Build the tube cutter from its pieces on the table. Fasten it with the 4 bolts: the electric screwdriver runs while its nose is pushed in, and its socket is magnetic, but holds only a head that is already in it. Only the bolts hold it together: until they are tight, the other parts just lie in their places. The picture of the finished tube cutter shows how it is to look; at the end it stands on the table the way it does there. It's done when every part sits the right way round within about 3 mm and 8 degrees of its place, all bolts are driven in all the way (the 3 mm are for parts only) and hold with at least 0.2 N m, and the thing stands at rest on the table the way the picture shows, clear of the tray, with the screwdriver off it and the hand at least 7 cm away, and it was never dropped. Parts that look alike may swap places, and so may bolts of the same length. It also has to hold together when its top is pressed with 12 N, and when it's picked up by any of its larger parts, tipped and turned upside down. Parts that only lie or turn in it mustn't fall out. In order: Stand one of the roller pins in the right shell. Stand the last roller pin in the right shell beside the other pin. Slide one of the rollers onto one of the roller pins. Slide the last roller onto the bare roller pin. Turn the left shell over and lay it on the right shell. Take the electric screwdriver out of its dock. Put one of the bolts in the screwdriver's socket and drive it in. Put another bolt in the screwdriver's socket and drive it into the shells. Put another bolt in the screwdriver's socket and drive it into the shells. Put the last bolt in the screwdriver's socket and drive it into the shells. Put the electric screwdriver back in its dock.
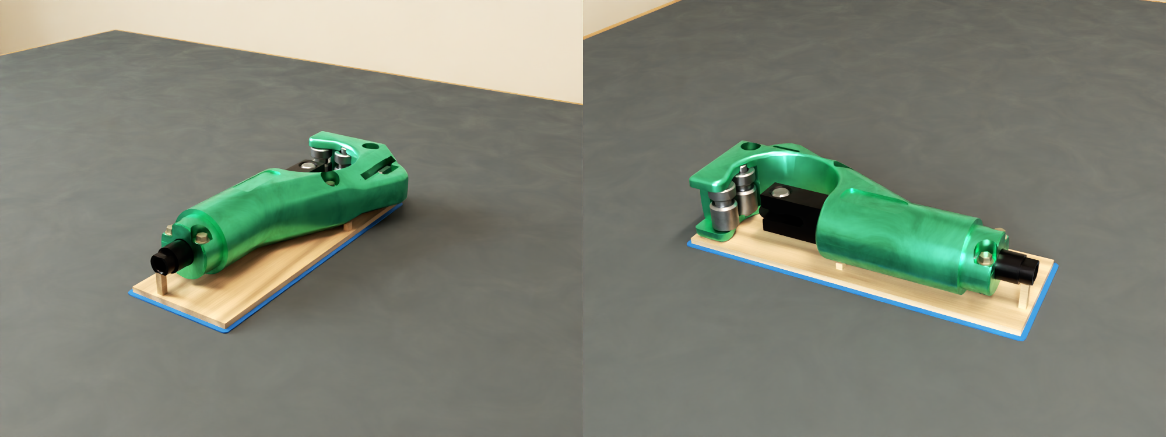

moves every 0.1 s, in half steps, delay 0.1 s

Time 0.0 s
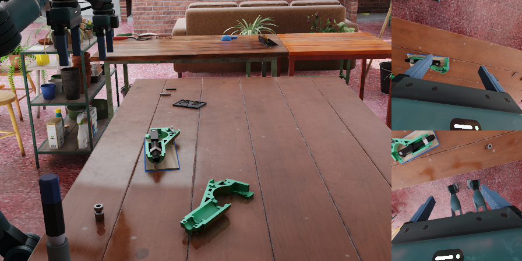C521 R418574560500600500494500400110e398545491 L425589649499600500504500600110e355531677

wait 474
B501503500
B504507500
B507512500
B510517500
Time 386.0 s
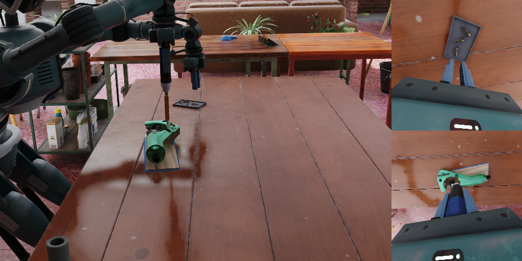C521 R473596619500600500513500401031e427553560 L497639727503600505538495592016e422583746

L497502505493488505500
hold
hold
hold
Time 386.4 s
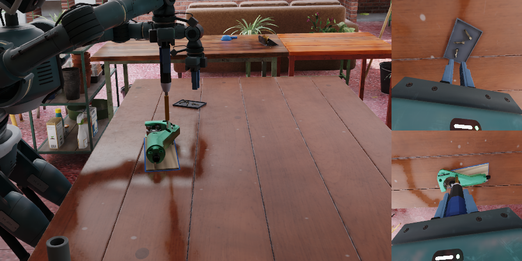C521 R473596619500600500513500401031e427553560 L497640728500600501531500595016e423583745

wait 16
R499500502
R499504502
R501510503
R501516503
R499518502
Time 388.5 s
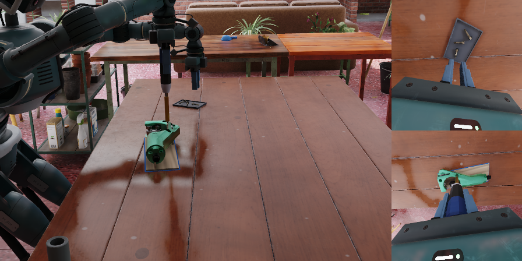C521 R473597619500600500513500401031e427553560 L497640728500600501531499595016e423583745

R500516500
R500512500
R500508500
hold
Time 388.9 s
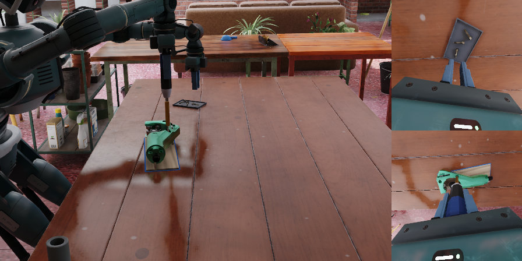C521 R473601619500600500513500401031e428555559 L497640728500600501531499595016e423583745

hold
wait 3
R500506500
R500510500
R502512501
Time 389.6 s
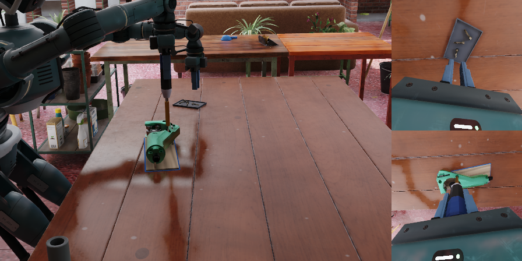C521 R473601619500600500513500401031e428555559 L497640728500600501531499595016e423583745

R501510503
R498508504
R495506502
R495506497
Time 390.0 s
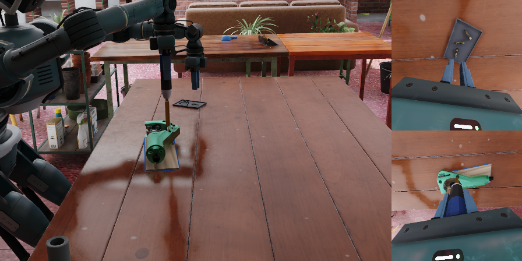C521 R473601620500600500513500401031e428555559 L497640728500600501531499595016e423583745

R496506494
R500506491
R504508496
R506508501
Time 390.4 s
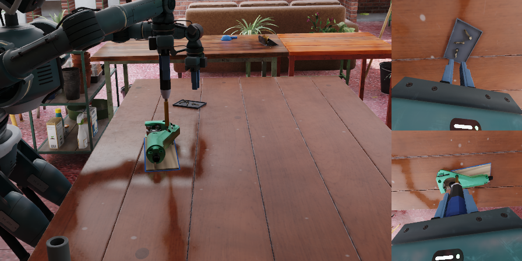C521 R473601619500600500513500401031e427555558 L497640728500600501531499595016e423583745

R502508505
R497506505
hold
hold
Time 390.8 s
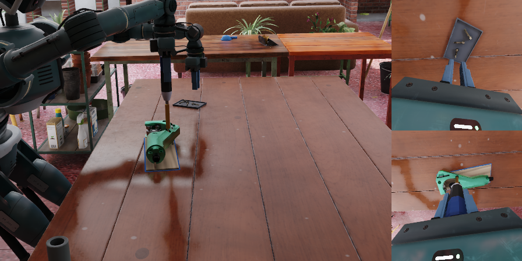C521 R473603619500600499513499401031e428556559 L497640728500600501531499595016e423583745

hold
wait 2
R498504499
R500518500
R501526498
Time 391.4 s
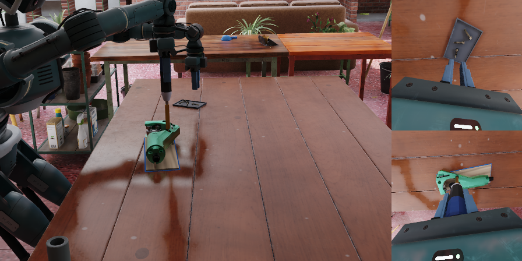C521 R473604619500600499513499401031e428556559 L497640728500600501531499595016e423583745

R501522498
R500518500
hold
hold
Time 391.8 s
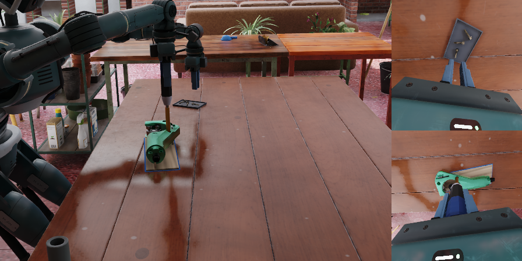C521 R473607619500600500512500401031e428558558 L497639728500600501531499595016e423583745

hold
R500514500
hold
hold
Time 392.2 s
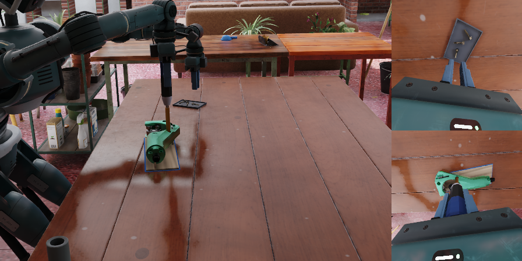C521 R473607619500600500512499401031e428558558 L497639728500600501531499595016e423583745

R500514500
hold
R500514500
R500514500
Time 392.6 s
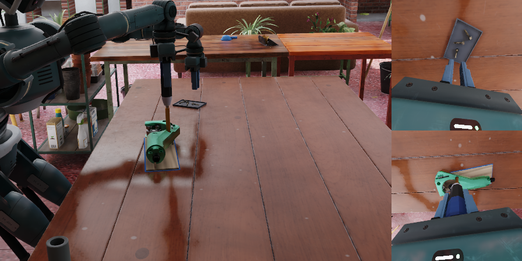C521 R473607619500600500513499401031e428558558 L497639728500600501531499595016e423583745

hold
R500514500
hold
R500516500
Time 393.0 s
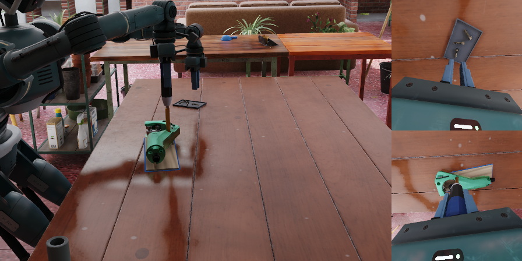C521 R473607619500600500513499401031e429558558 L497639728500600501531499595016e423583745

hold
R500514500
R500514500
hold
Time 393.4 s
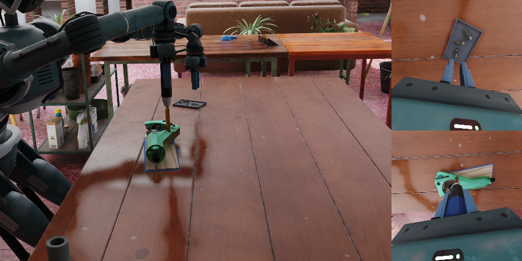C521 R473607619500600500513499401031e429558558 L497639728500600501531499595016e423583745

R500514500
R500514500
hold
R500516500
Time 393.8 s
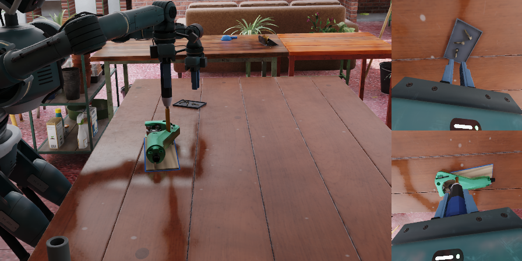C521 R473607619500600500513499401031e429558558 L497639728500600501531499595016e423583745

hold
R500514500
hold
R500514500
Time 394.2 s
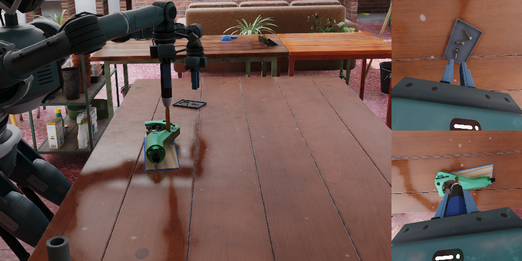C521 R473608619500600500513499401031e429558558 L497639728500600501531499595016e423583745

hold
R500514500
hold
R500514500
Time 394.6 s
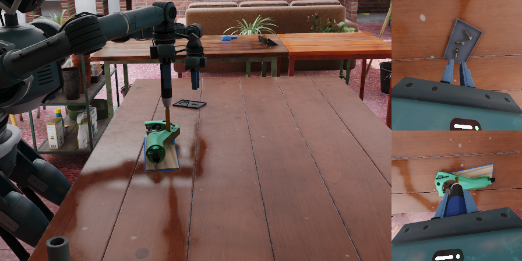C521 R473608619500600500513499401031e429558558 L497639728500600501531499595016e423583745

hold
R500516500
hold
R500514500
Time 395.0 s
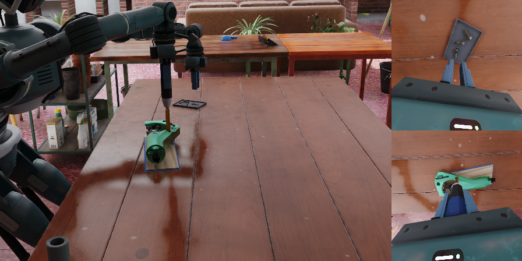C521 R473608619500600500513499401031e429558558 L497639728500600501531499595016e423583745

hold
R500514500
hold
R500514500
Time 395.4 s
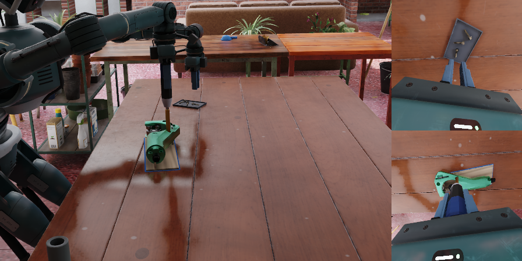C521 R473608619500600500513499401031e429558558 L497639728500600501531499595016e423583745

hold
R500516500
hold
R500514500
